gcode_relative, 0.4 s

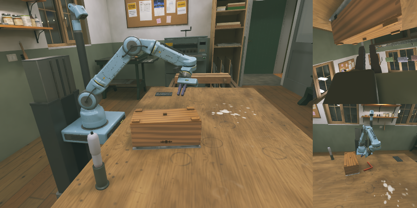R 600 -15 200, -21 -70 -68, 96 -29 0, 10. Base. Camera 664 -904 479, -20 91 -35, 98 19 -5

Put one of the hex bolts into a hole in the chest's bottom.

G91 G1 X-23.7 Y78.8 Z0.0 A1.6 B-0.8 C-10.8 S10.4
